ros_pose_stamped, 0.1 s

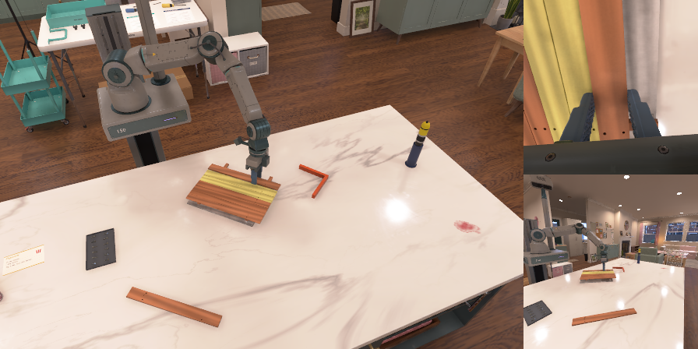R 523 378 53, 9 -10 -99, -68 72 -13, 35. Base. Camera 1443 33 1047, -66 26 -70, 38 92 -1
pose: {position: {x: 0.5230, y: 0.3779, z: 0.0528}, orientation: {x: -0.370, y: 0.926, z: -0.063, w: 0.024}}
gripper: {position: 0.0348}
base: {forward: 0.0000, left: 0.0000, turn_left: 0.000}

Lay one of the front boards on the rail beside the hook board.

pose: {position: {x: 0.5226, y: 0.3772, z: 0.0516}, orientation: {x: -0.370, y: 0.926, z: -0.063, w: 0.023}}
gripper: {position: 0.0300}
base: {forward: -0.0001, left: 0.0000, turn_left: 0.000}
